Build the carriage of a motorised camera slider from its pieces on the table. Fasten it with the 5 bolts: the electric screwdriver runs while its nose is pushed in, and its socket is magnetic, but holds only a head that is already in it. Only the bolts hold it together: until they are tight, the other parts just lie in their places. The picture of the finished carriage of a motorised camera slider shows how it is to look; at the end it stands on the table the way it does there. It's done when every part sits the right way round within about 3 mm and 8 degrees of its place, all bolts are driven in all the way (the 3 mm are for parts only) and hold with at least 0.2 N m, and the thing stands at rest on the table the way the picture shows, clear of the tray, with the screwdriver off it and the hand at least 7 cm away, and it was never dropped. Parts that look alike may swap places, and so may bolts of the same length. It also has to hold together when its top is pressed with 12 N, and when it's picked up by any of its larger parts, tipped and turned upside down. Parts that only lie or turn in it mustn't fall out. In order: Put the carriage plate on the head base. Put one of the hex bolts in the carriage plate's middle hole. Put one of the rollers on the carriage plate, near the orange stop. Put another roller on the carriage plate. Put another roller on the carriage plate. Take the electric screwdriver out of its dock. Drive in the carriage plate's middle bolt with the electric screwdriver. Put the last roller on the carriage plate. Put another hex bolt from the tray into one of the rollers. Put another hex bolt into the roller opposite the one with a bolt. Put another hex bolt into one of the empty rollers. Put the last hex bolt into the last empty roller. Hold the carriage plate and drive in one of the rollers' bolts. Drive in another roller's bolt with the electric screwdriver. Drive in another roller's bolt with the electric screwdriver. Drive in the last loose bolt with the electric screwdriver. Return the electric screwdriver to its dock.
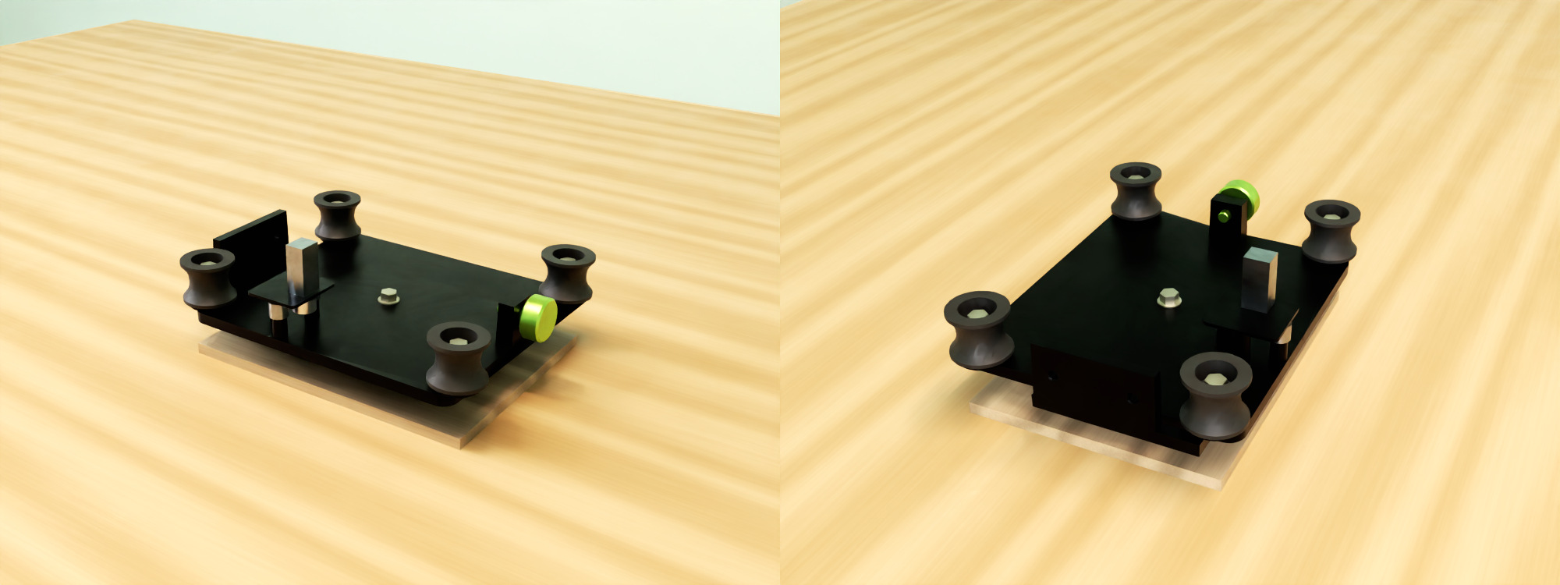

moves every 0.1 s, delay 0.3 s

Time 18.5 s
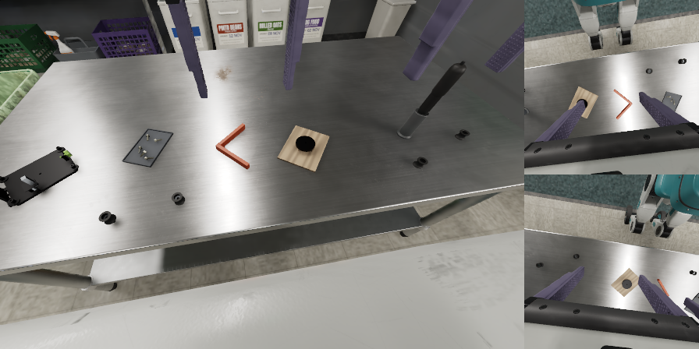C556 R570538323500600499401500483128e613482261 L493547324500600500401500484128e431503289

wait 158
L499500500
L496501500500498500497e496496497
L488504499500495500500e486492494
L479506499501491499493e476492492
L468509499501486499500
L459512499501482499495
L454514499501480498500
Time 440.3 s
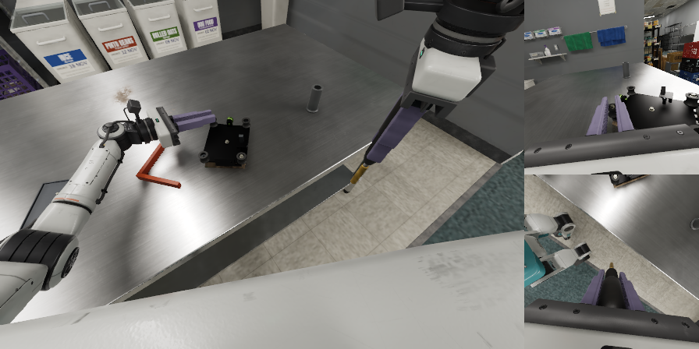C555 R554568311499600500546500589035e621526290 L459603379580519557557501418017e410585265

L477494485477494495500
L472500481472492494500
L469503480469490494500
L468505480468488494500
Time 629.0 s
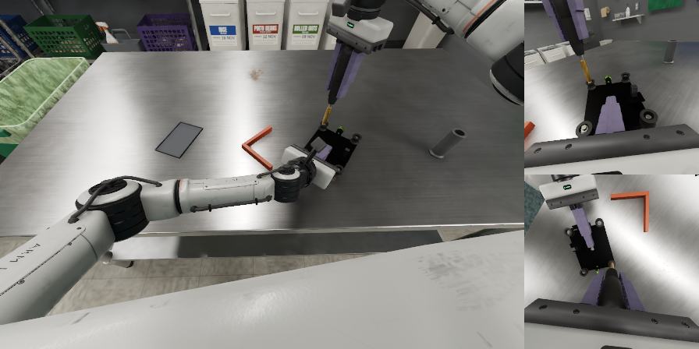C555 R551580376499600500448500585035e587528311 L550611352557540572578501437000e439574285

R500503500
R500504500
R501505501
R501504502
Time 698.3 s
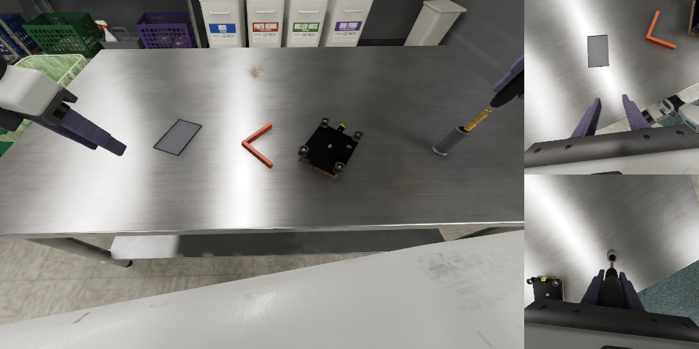C556 R638566353501600500579499439035e624522283 L423573316507596526597500474050e370527244

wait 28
R500499501
R501499502
R504501504
R508503508
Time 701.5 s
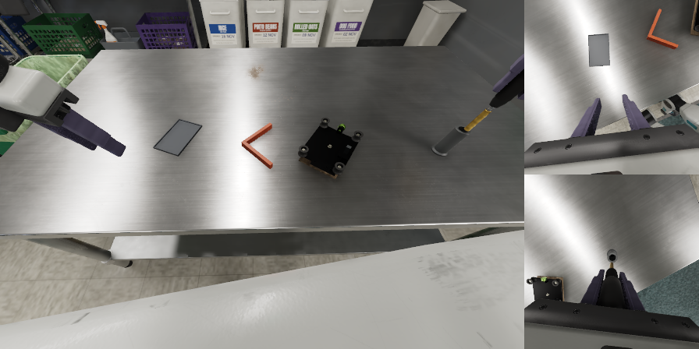C555 R638566353501600500579499439035e624522284 L423574316505597525597501475050e370527245

R508509509
R506518507
R503526503
R501530501
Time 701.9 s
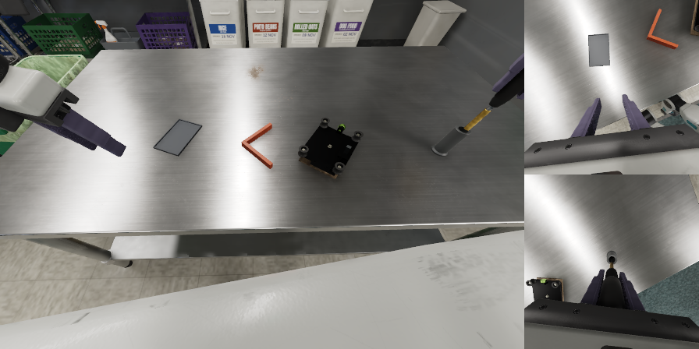C555 R641567355501600500579499439035e621522287 L423574316505597526597501475050e370527245

R500529500
R500526500
R500520500
R500513500
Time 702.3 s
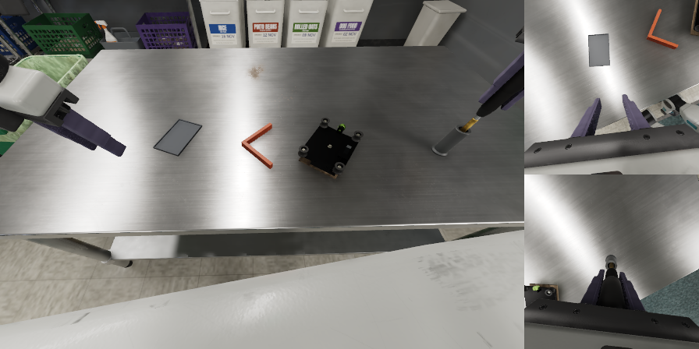C555 R642578357502600500579499439035e622526287 L423574316505597526597501475050e370527245

R500508500
R499505499
R499503499
R500501500
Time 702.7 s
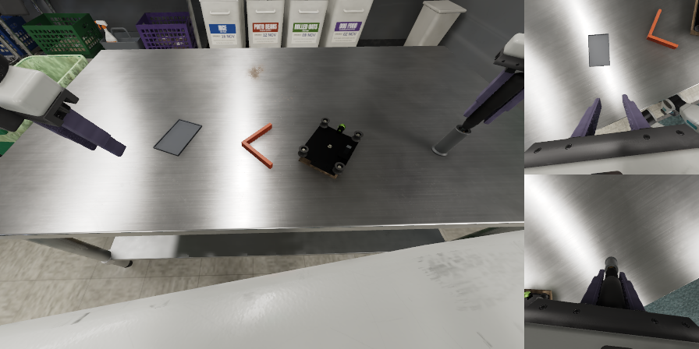C555 R642588357501600500579499439035e623529285 L423574316505597525597501475050e370527245

hold
hold
R500499500
hold
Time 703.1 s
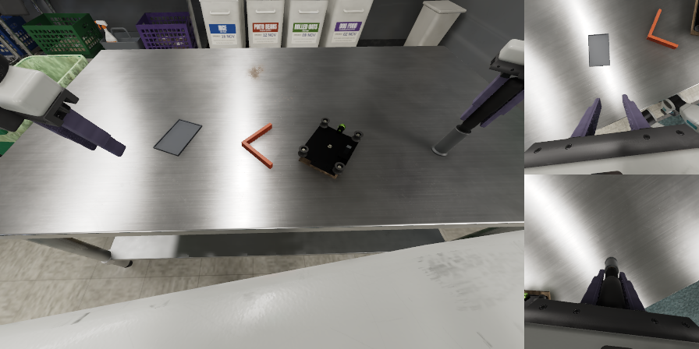C555 R642590357501600500579499439035e624530285 L423574316505597525597501475050e370527245

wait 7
R500500500
R500501500
R500502500
R500502500
R500502500500500501540
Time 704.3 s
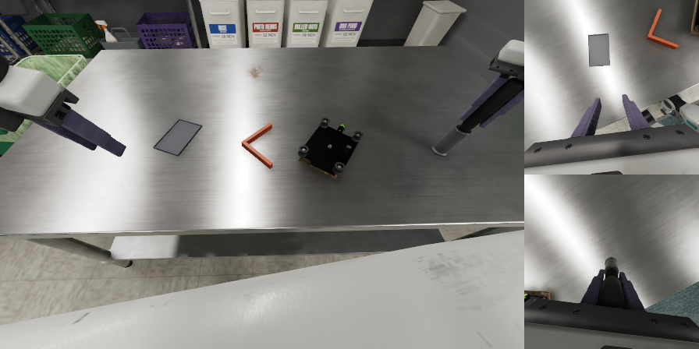C555 R642590357501600500579499439035e624530285 L423574316505597525597501475050e370527245

R500501500500500500540
R500500500501500500540
R500500500501500500540
R500500500500500500537
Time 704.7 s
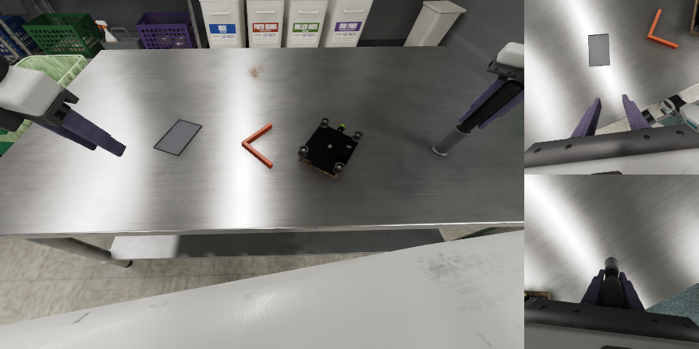C555 R642591357500600500579500439035e623531285 L423574316506597526597501475050e370527245

hold
hold
hold
hold
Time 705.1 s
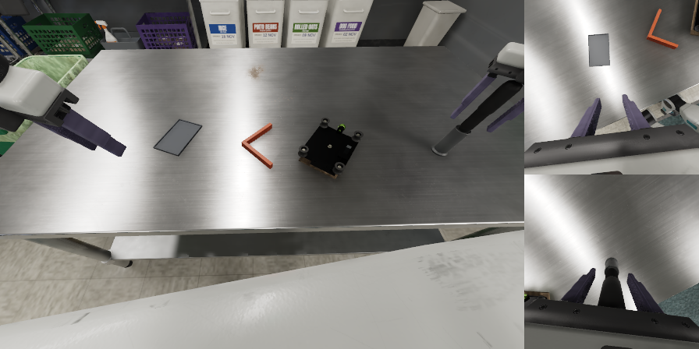C555 R642591357501600501579500439075e624531285 L423574316506597526597501475050e370527245

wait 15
R500498500
R500492500
R500486500
R500478500
R500471500
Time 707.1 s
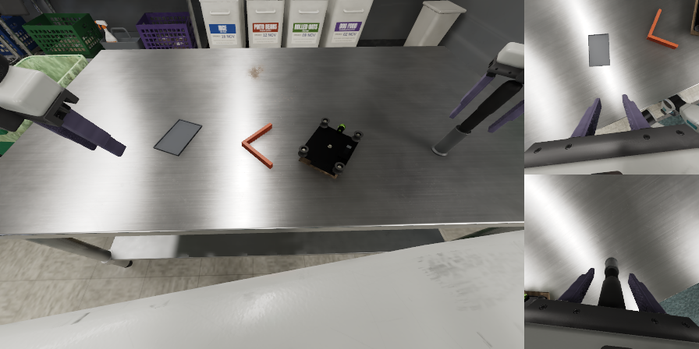C555 R642591357501600501579500439080e624531285 L423574316505597525597501475050e370527245

R499467500
R499466500e493483506
R499466500
R500467500
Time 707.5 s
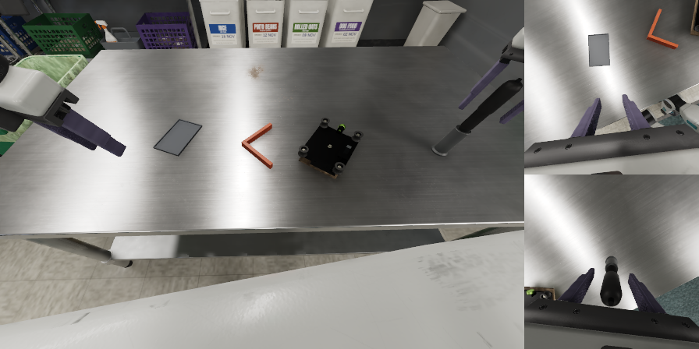C555 R642582357501600501579500439080e623528286 L423574316505597525597501475050e370527245

R500474500
R500481500
R501489500
R500495500
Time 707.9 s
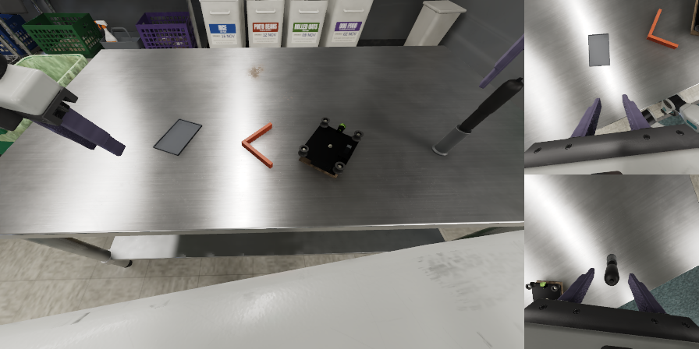C555 R642566357501600501579500439080e619520289 L423573316505597525597501475050e370527245

hold
hold
hold
hold
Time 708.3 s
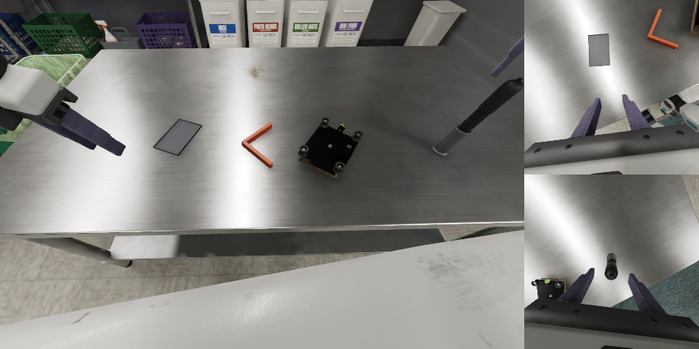C555 R642561357501600501579500439080e617517291 L423573316505597526597501475050e370527245

hold
hold
hold
hold
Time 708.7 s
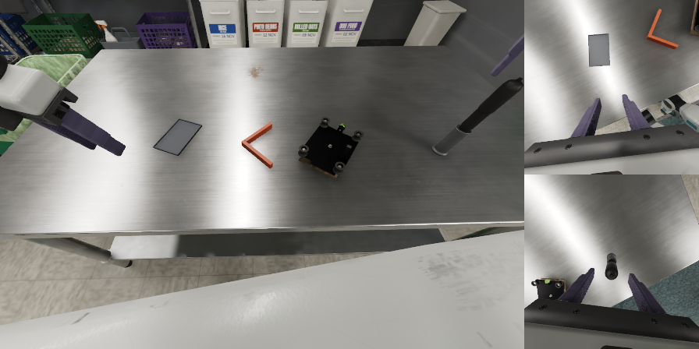C555 R642561357501600501579500439080e617517291 L423573316506597526597501475050e370527245

hold
hold
hold
hold
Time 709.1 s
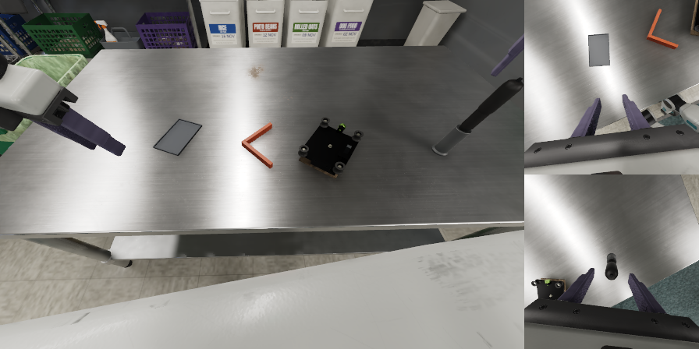C555 R642561357501600501579500439080e617517291 L423573316506597525597501475050e370527245

done
